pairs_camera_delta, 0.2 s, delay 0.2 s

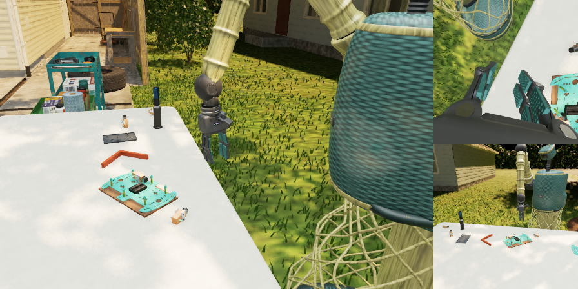R -1 34 1108, 11 92 38, -89 26 -37, 46. Base. Camera 599, 3 -92 -40

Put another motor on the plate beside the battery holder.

position x=-28 y=+24 z=-50 rotation rx=-7.1 ry=+12.4 rz=+10.6
